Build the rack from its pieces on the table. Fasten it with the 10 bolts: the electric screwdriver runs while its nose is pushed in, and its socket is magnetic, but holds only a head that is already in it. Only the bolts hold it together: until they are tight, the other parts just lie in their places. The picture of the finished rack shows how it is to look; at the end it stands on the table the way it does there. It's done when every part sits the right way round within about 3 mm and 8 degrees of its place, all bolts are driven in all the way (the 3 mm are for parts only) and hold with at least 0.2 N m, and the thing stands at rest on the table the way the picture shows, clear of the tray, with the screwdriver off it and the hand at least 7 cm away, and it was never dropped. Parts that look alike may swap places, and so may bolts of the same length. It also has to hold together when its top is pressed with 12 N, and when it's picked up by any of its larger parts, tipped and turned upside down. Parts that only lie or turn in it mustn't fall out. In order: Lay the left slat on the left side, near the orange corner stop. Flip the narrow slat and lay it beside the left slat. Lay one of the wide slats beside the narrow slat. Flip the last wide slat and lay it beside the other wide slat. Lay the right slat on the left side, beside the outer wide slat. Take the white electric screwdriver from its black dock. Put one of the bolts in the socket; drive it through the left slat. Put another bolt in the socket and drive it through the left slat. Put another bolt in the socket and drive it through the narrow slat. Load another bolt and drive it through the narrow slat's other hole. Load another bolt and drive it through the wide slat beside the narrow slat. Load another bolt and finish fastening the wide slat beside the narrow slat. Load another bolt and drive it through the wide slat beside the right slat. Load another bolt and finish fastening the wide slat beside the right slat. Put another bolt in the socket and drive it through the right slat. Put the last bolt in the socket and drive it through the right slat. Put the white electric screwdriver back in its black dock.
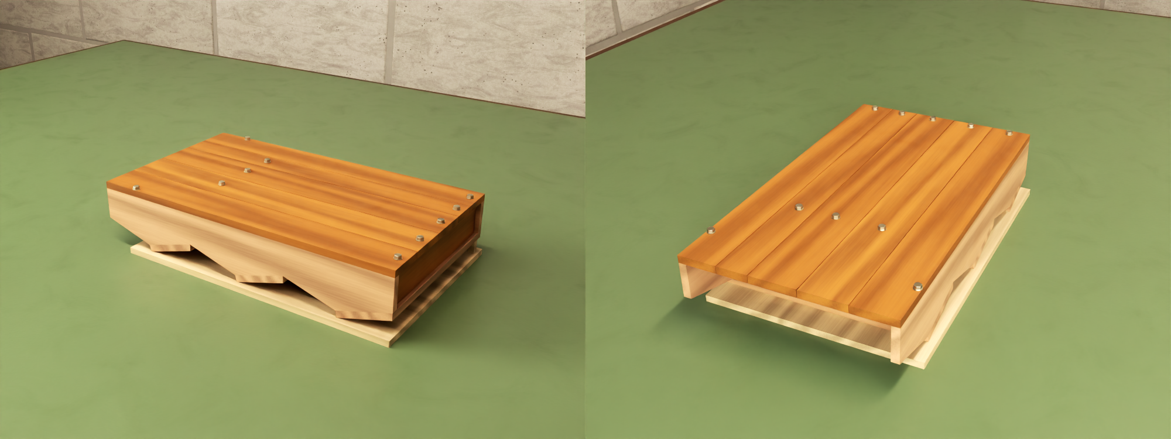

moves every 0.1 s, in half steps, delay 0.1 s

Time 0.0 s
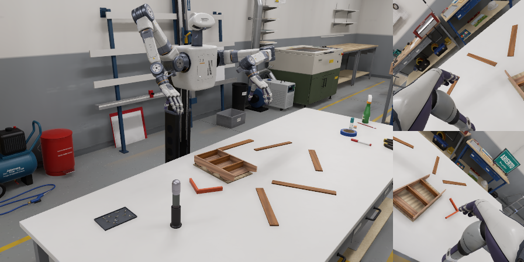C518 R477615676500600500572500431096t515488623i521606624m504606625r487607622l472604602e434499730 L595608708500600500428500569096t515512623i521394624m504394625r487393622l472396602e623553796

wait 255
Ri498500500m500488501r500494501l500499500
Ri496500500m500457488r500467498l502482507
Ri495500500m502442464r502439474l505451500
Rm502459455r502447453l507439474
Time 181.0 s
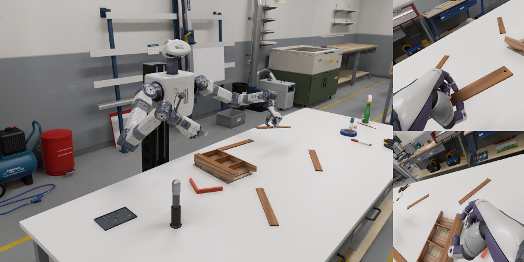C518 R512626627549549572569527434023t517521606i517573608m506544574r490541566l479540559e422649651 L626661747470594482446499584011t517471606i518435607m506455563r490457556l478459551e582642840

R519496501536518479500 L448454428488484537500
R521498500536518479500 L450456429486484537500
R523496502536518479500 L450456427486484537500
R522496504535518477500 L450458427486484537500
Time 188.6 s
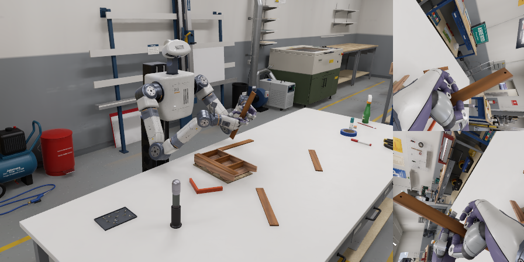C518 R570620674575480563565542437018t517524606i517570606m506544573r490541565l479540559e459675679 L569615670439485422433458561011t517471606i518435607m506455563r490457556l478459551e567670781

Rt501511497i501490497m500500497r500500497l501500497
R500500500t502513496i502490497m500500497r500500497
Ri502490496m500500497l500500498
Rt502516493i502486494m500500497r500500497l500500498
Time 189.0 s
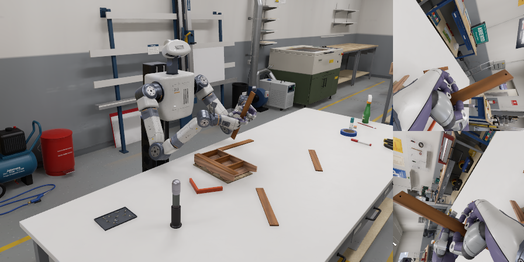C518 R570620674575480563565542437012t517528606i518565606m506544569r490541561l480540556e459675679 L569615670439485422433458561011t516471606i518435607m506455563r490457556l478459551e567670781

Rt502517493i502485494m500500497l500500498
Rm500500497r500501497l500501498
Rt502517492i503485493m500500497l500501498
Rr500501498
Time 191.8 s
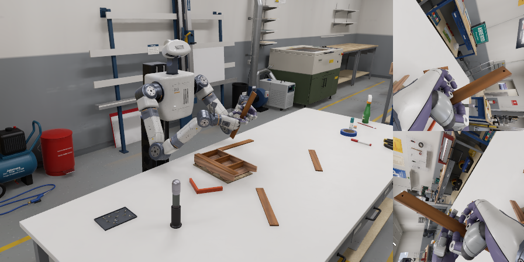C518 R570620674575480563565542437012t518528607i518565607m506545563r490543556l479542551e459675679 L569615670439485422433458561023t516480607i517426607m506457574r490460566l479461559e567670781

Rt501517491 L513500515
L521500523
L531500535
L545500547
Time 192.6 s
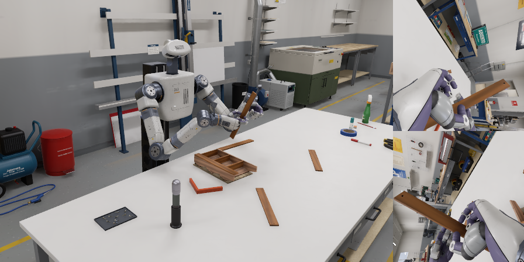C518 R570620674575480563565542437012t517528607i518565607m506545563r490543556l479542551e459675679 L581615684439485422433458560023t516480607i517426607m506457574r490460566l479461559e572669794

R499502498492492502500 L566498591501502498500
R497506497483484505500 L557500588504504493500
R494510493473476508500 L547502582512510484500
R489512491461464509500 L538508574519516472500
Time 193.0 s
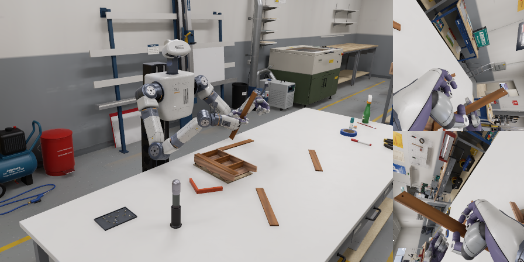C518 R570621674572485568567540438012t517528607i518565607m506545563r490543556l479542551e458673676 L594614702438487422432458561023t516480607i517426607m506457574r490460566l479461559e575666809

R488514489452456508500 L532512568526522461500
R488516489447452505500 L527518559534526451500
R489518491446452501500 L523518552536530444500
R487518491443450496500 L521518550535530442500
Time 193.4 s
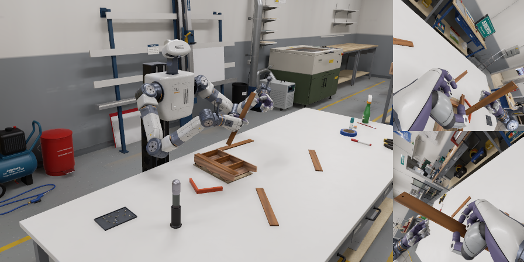C518 R567625673551511585581526448012t517528607i518565607m506545563r490543556l479542551e458663664 L600618716429516431431464563023t516480607i517426607m506457574r490460566l479461559e582656818

R485518492441450492500 L518516549535530440500
R488518493444450487500 L518518549532530439500
R488520495445450483500t500517492 L518518549532532437500
R487520498448450480500 L516520549530530437500
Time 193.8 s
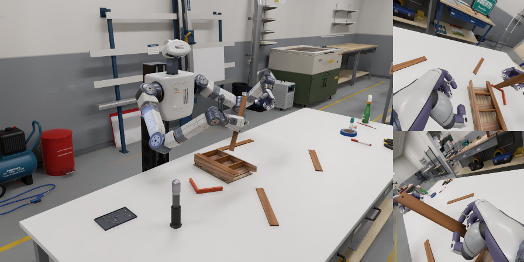C518 R563629672523543587596506472012t517528607i518565607m506545563r490543556l479542551e463654657 L604623727432558455433477570023t516480607i517426607m506457574r490460566l479461559e589643822

R482526497448450478500 L515520552528530438500
R476538497450452479500t501517491 L511522551525530436500
R470554496451452483500 L508522550523530437500
R463572494451454489500 L510522547521528438500
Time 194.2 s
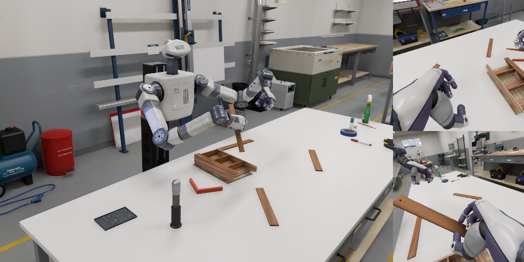C518 R558637670502572569599487511012t516528607i518565607m506545563r490543556l479542551e467648655 L609629739462591483443491582023t516480607i517426607m506457574r490460566l479461559e591634829

R457584490450458492500 L510520541518526447500
R451594489450458492500 L508518533514520456500
R452594491452460491500 L504512522509514468500
R454586493457464490500t502517491 L501508512505508482500
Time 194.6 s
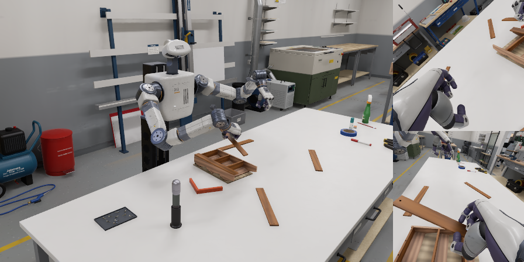C518 R549655667491591540590490543012t516528607i518565607m506545563r490543556l479542551e461650654 L611633747494600498455499589023t516480607i517426607m506457574r490460566l479461559e589631837

R465570496466472489500 L502504506502504493500
R474552495475480493500
R485534498484488494500
R493516498493494498500
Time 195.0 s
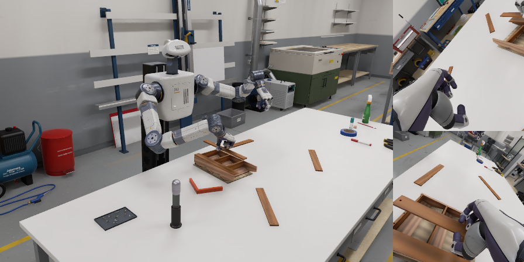C518 R543667666491598519581495559012t516528607i518565607m506545563r490543556l479542551e456652654 L612634748500600500457500590023t516480607i517426607m506457574r490460566l479461559e588630838

R498504501
hold
hold
hold
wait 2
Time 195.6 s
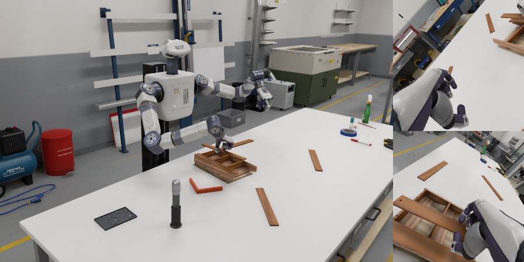C518 R542669665492598516579496561012t516528607i518565607m506545563r490543556l479542551e455653654 L612634748499600500457500590023t516480607i517426607m506457574r490460566l479461559e588630838

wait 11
R500510500499500502500
R499522502498500507500
R499538502498502513500
R497548503498502515500
R496552501498502515500
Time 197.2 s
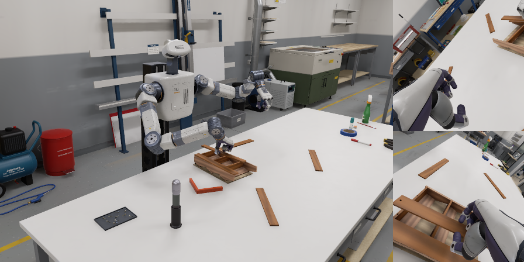C518 R542673666488598515580500561012t516528607i518565607m506545563r490543556l479542551e455653654 L612634748499600500457500590023t516480607i517426607m506457574r490460566l479461559e588630838

R496546501499500511500
R498534501
R500522500499500502500
R500512500
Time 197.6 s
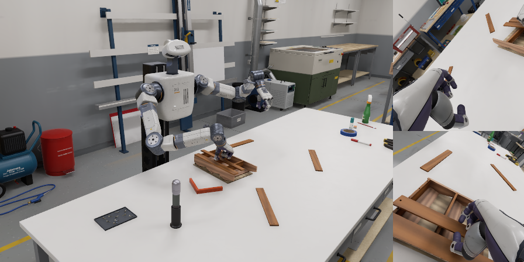C518 R541682666480597515580507560012t516528607i518565607m506545563r490543556l479542551e456655656 L612634748499600500457500590023t516480607i517426607m506457574r490460566l479461559e588630838

hold
R500502500
hold
hold
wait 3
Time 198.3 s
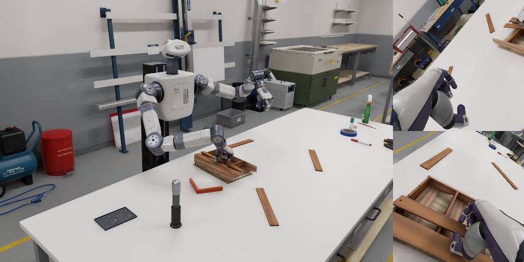C518 R541684666480597514580508560012t516528607i518565607m506545563r490543556l479542551e456655656 L612634748499600500457500590023t516480607i517426607m506457574r490460566l479461559e588630838

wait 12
R501500502
R501502502501502498500
Rt501512494i502489494
R500502500t501504499i501497499
Rt500499500i500501500
Rt499496501i499504500
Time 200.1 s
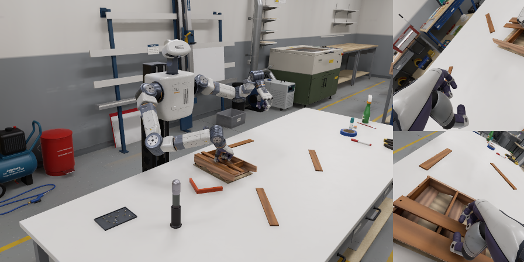C518 R541684666481597515580506559012t516528607i518565607m506545563r490543556l479542551e455656656 L612634748499600500457500590023t516480607i517426607m506457574r490460566l479461559e588630838

Rt499496500i499504500m500500501
R500500500499502502500r500500501
R500502500495502506500l500500501
R500502500491500511500t500499500
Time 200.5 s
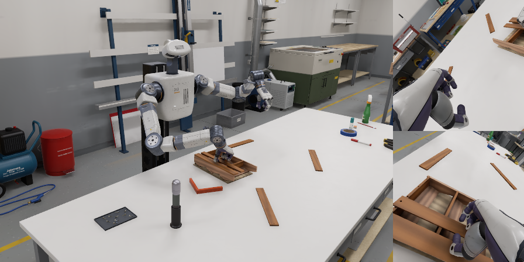C518 R541684666481597515580507559017t516525607i517569607m506545563r490543556l479542551e456656656 L612634748499600500457500590023t516480607i517426607m506457574r490460566l479461559e588630838

R498500499487500514500
R492500494491500513500m500499501r500499501l500499501
R487500491496500507500t501500499m500499505r500498505l500498504
R484500488499500502500m500499507r500499505l500499505
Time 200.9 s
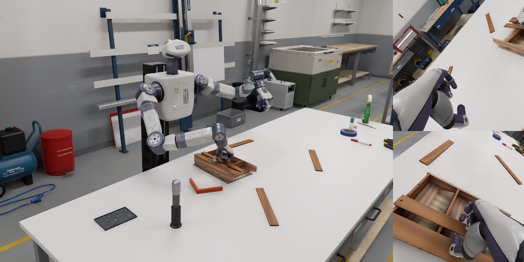C518 R540684666473596509580517558018t516524607i517569607m506545564r490542557l479541552e458654656 L612634748499600500457500590023t516480607i517426607m506457574r490460566l479461559e588630838

R484500488r500499505l501499504
R486502487m500500503l501500503
R489502491m500500502r500500502
Rt500499501m500500502l500500501 L500500500
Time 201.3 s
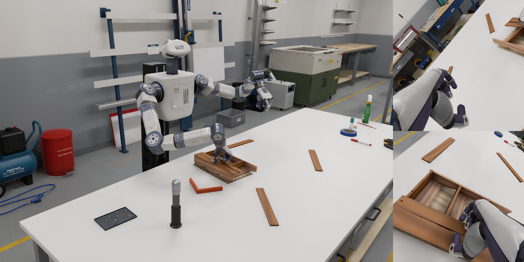C518 R537684663472596508579518558017t517525606i517569607m506543571r491540563l479539557e456653655 L612634748499600500457500590023t516480607i517426607m506457574r490460566l479461559e588630838

R498500499
R502498501r500500501
R505494503
R506486505
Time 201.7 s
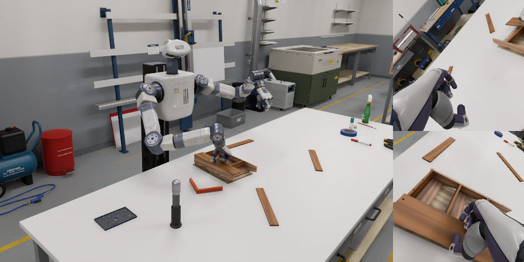C518 R537684663472596508579519558017t517525606i517569607m506543573r490541564l479539558e455653654 L612634748499600500457500590023t516480607i517426607m506457574r490460566l479461559e588630838

R505474503
R500460500l500500501
R497450497m500500501
R494452495r500500501
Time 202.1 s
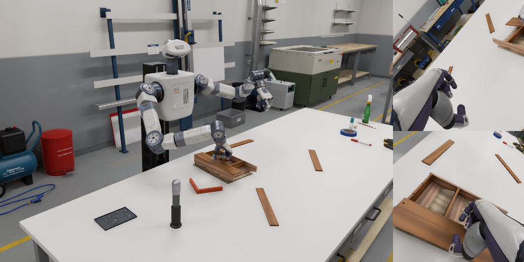C518 R538679663472596508579518558017t517524607i517569607m506543573r490541565l479539558e457652654 L612634748499600500457500590023t516480607i517426607m506457574r490460566l479461559e588630838

R495460497m500500501
R496478499
hold
R500500500
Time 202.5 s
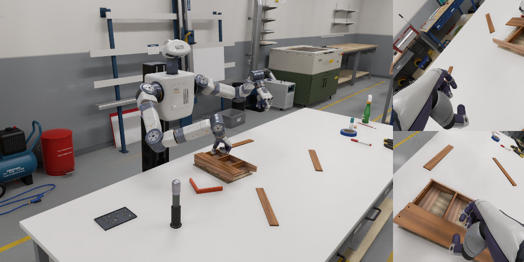C518 R537671663472596508580518558017t517524607i517569607m506543574r490541566l479539559e457649652 L612634748499600500457500590023t516480607i517426607m506457574r490460566l479461559e588630838

hold
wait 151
R499498498 L500502500t499505501i499496501
R494488495 L501512504498500501500
R489476491 L503524510499500502500i499497500
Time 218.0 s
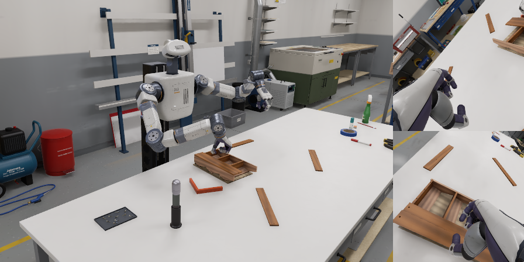C518 R537671663472596508579518558017t517524607i517569607m506543574r490541566l479539559e457649652 L612634748499600500457500590025t516481607i517425607m506457574r490460566l479461559e588630838

R481458485 L503546518495502506500t500501500
R474444476 L507564523494504508500e467510551
R463430467499506498500e468454470 L507584531493504510500
R455426459499514496500e450448463 L510594533493504510500e455520555
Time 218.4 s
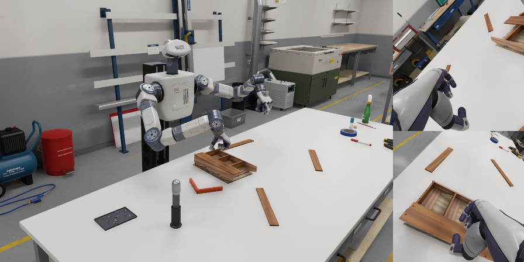C518 R533664660472596508580518558017t517524607i517569607m506543574r490541566l479539559e456646650 L612642751496600497458501591030t516484607i516422608m506457574r490460566l479461559e584631845

R442430452496526495500 L508602533493504510500
R436440452495536491500 L507598531493504510500
R430448447494548487500 L508586527494502508500
R429456442494556485500 L504570522496502507500
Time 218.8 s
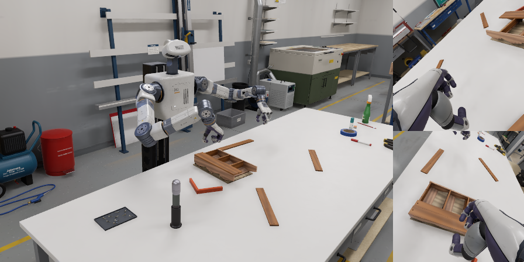C518 R523651651478597510588516544017t517524607i517569607m506543574r490541566l479539559e443638644 L614661757489599492460503592030t516484607i516422607m506457574r490460566l479461559e576636854

R424460441490562486500 L502546514
R424462441488562489500 L500524508499500502500
R424460441486562489500 L501510502
R429460442487560491500
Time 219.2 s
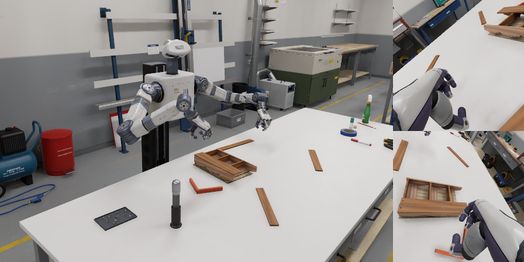C518 R509642640491599510600508505017t517524607i517569607m506543574r490541566l479539559e421635644 L614671760485598490461504592030t516484607i516422607m506457574r490460566l479461559e571641856

R435464450488554493500
R446472459488544495500
R460480470491532496500
R475486480493522498500
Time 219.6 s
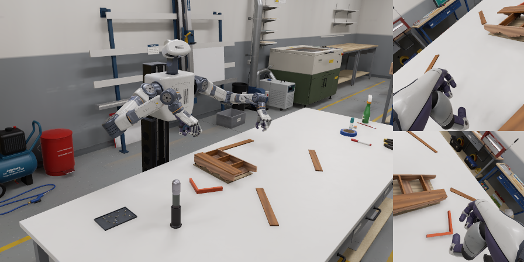C518 R497635629499600503595502468017t517524607i517569607m506543574r490541566l479539559e404628647 L614671760485598490461504592030t516484607i516422607m506457574r490460566l479461559e571642856

R488494489
hold
hold
hold
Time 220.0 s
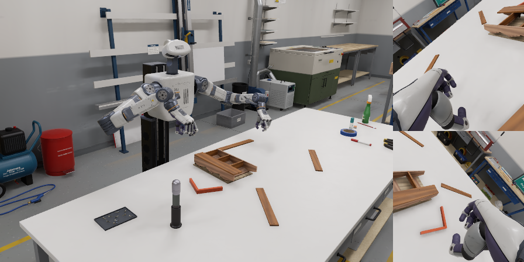C518 R494634626500600500591500459017t517524607i517569607m506543574r490541566l479539559e400626648 L614671760485598490461504592030t516484607i516422607m506457574r490460566l479461559e571642856

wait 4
B500498501
B500489507
B500476517
B500461527
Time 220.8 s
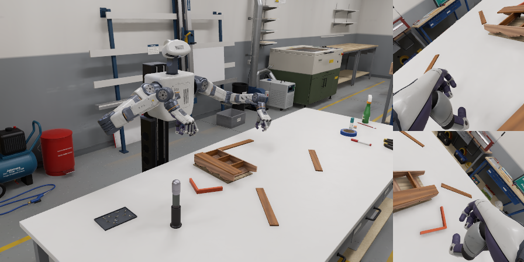C518 R494633626500600500592500460017t517524607i517569607m506543574r490541566l479539559e400626646 L614671761485598489460504592030t516484607i516422607m506457574r490460566l479461559e570642856

B499449535
B497441540
B496437544
B494437544
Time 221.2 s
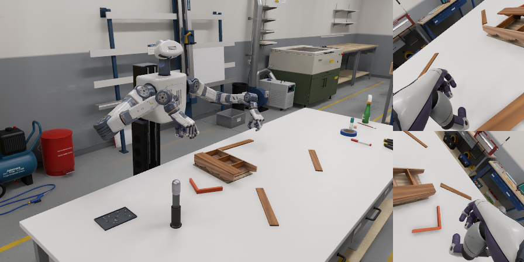C518 R494634615500600500595500469017t517524607i517569607m506543574r490541566l479539559e399626627 L601671761486598488452504588030t516484607i516422607m506457574r490460566l479461559e548642851

B492440542
B492446538
B492457531
B493471522
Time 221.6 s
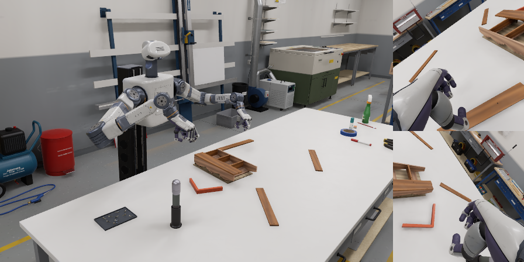C518 R493634603500600500598500480017t517524607i517569607m506543574r490541566l479539559e398626604 L582671761488598487442504581030t516484607i516422607m506457574r490460566l479461559e519642844

L504504505 B496485511
hold
hold
hold
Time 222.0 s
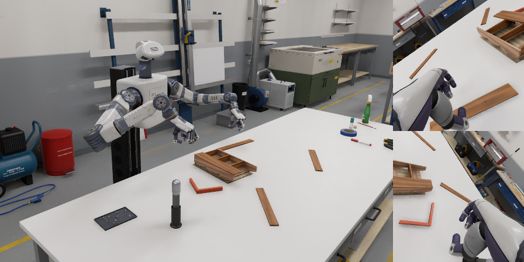C518 R493634600500600500599500484017t517524607i517569607m506543574r490541566l479539559e398626597 L575671761488598486438504579030t516484607i516422607m506457574r490460566l479461559e508642842

hold
hold
hold
hold
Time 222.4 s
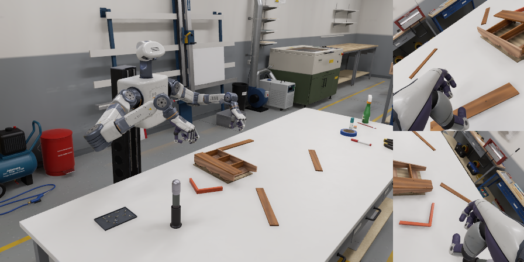C518 R493634600500600500599500484017t517524607i517569607m506543574r490541566l479539559e398626597 L575671761488598486438504579030t516484607i516422607m506457574r490460566l479461559e509642842

hold
hold
hold
hold
hold
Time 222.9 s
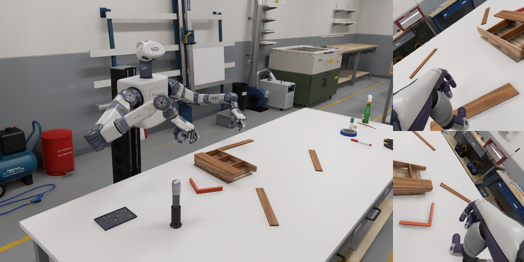C518 R493634600500600500599500484017t517524607i517569607m506543574r490541566l479539559e398626597 L575671761488598486438504579030t516484607i516422607m506457574r490460566l479461559e508642842

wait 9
L500506500
L502518499
L504538499
L505558503
L504572505
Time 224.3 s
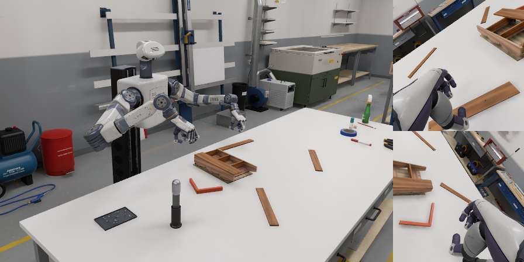C518 R493634600500600500599500484017t517524607i517569607m506543574r490541566l479539559e398626597 L575675761488598486438503579030t516484607i516422607m506457574r490460566l479461559e508643842

L500578506500502500500
L500572506
L501560504
L501544502
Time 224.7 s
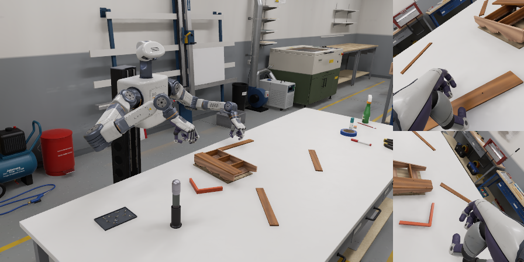C518 R493634600500600500599500484017t517524607i517569607m506543574r490541566l479539559e398626597 L576689762488598486439504579030t516484607i516422607m506457574r490460566l479461559e505649840

L502528499
L500514500
hold
hold
